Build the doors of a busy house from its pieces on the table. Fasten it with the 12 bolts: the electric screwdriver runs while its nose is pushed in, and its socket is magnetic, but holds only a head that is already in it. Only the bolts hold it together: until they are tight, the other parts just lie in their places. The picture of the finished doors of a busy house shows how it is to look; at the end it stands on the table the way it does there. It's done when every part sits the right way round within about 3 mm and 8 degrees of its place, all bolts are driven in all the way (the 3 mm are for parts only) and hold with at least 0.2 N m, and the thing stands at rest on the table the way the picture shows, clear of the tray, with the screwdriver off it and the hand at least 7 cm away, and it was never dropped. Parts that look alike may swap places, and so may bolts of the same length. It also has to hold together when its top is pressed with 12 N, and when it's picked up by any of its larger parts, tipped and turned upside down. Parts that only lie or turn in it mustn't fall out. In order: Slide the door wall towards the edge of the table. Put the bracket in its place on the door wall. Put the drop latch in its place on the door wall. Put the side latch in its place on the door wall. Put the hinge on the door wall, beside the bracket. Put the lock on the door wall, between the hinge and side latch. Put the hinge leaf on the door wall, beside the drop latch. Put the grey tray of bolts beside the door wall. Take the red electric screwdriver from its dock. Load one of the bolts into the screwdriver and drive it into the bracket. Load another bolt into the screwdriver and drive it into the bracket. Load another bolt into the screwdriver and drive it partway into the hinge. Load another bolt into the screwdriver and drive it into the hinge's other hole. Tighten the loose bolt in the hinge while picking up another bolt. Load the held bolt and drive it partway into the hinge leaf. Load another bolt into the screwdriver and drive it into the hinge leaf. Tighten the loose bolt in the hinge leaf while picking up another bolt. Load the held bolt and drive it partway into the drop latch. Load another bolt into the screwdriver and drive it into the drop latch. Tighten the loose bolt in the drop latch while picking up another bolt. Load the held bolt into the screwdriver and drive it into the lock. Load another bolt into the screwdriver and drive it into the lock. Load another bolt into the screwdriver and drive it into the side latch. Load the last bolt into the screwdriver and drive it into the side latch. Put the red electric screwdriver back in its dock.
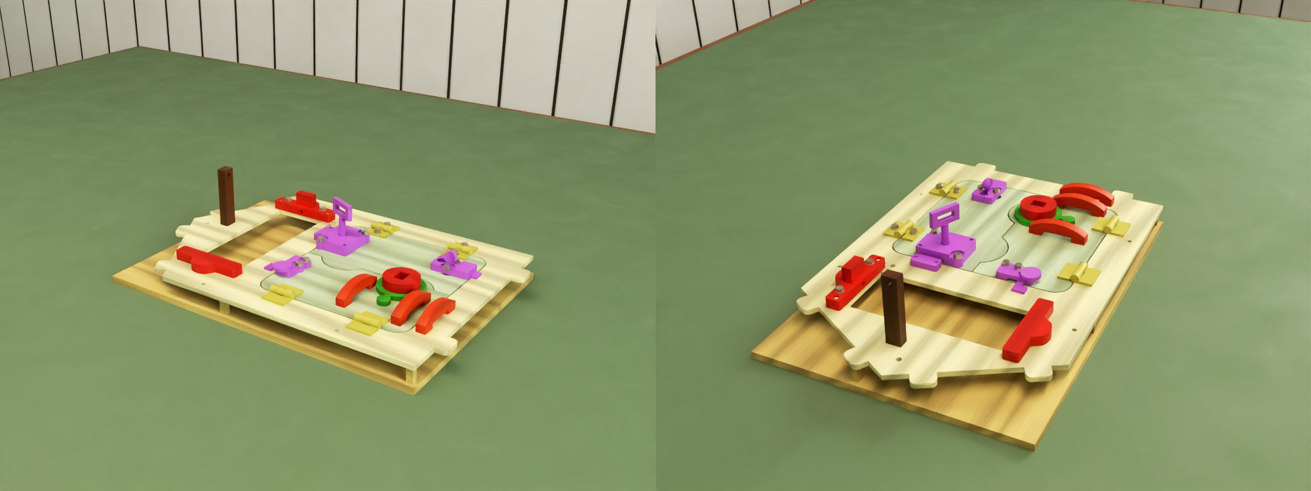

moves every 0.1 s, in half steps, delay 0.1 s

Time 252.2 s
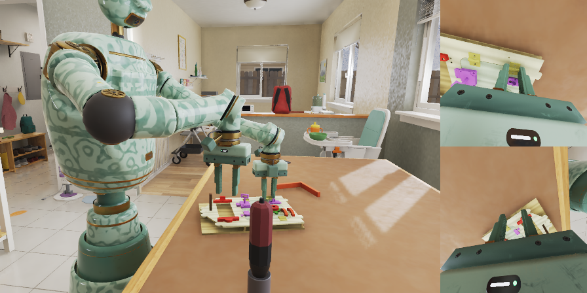C512 R506570426499600500406499533032e453516376 L544599489500600500599500511020e494531540

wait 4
L500502500
L500504500502502499500
L500506500
L500506500
L500506500
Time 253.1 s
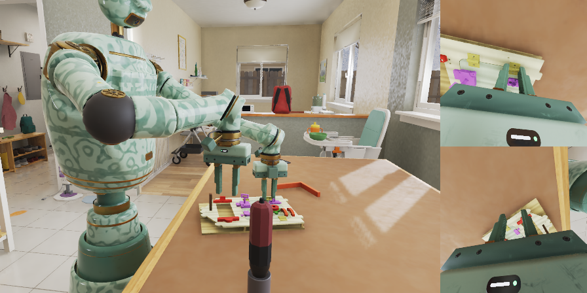C512 R506570426499600500406499533032e453516376 L544600489500600501600500510020e494531539

L499504498
L500498500
hold
hold
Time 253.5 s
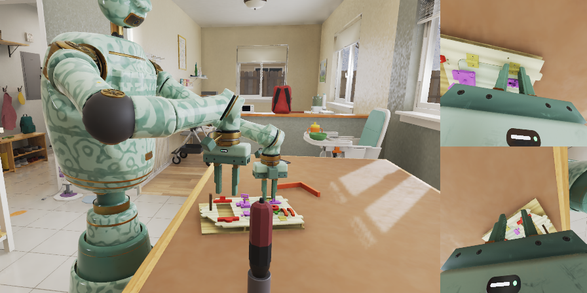C512 R506570426499600500406499533032e453516376 L544600489500600501599500510020e494531539

hold
hold
hold
hold
hold
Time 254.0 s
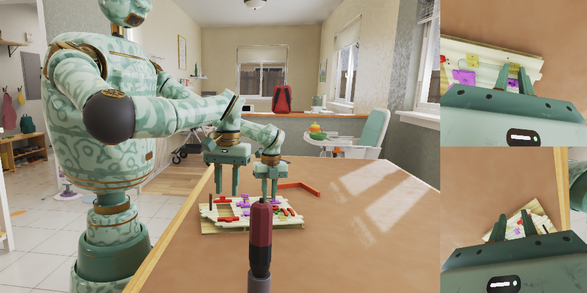C512 R506570426499600500406499533032e453516376 L544600489500600501599500510020e494530539

hold
hold
hold
hold
L497500499
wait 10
L499498503
hold
hold
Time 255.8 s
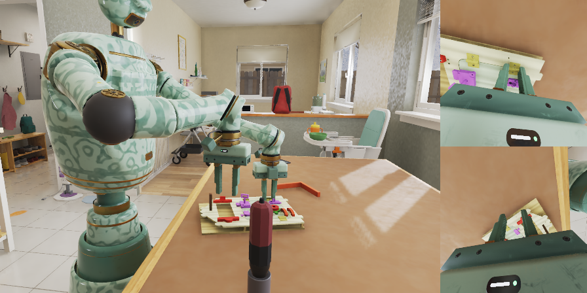C512 R506570426499600500406499533032e453516376 L544600489500600501599500510020e494531539

hold
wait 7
L500500500500500500515
L500500500500500500507
hold
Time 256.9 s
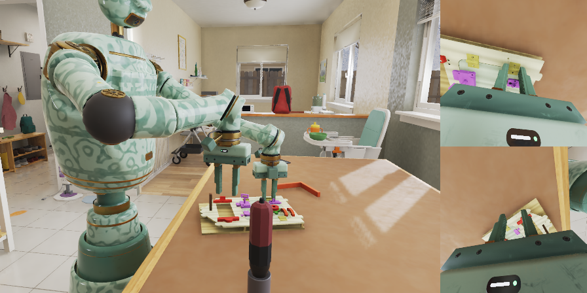C512 R506570426499600500406499533032e453516376 L544600489500600501599500510035e494531539

hold
L498498501
L498494501
L499486498
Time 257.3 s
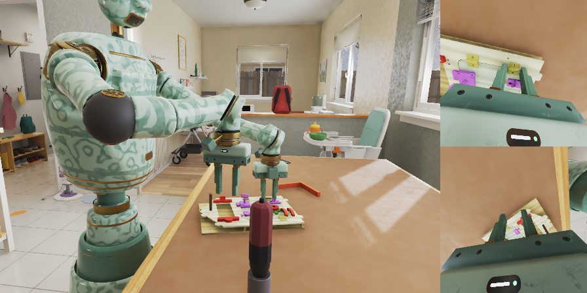C512 R506570426499600500406499533032e453516376 L544600489500600501600500510027e494531539

L499472498
L498460501
L499458503
L498466501
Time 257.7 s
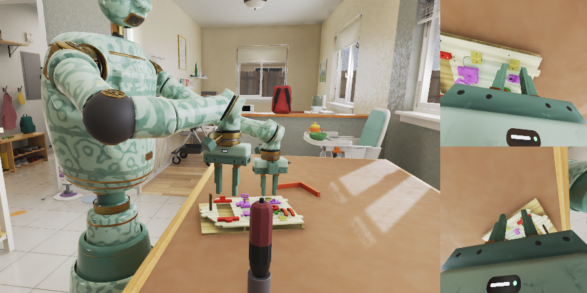C512 R506570426499600500406499533032e453516376 L544594489501600501599499510027e495529542

L500482500
hold
hold
L498498501
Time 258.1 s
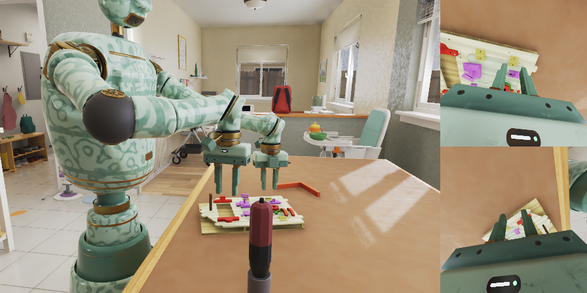C512 R506570426499600500406499533032e453516376 L544590489500600501599500510027e496529542

hold
hold
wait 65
B500501500
B500507500
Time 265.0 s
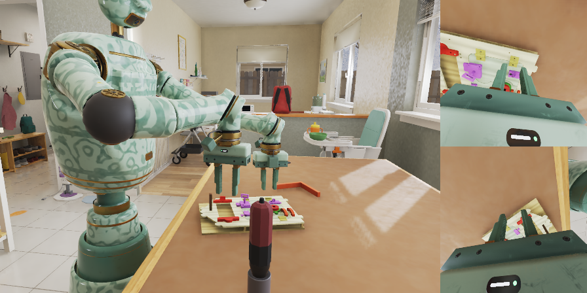C512 R506570426499600500406499533032e453516376 L544590489500600501599500510027e496529542

B500516500
B500527500
B500537500
B500546499
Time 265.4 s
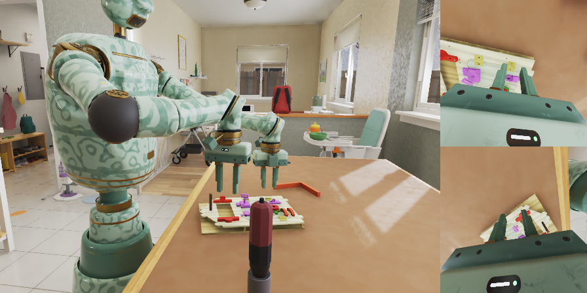C512 R507570432499600500406499533032e454516382 L545590494500600501599500510027e497529548

B500553499
B500559500
B499563500
B499565499
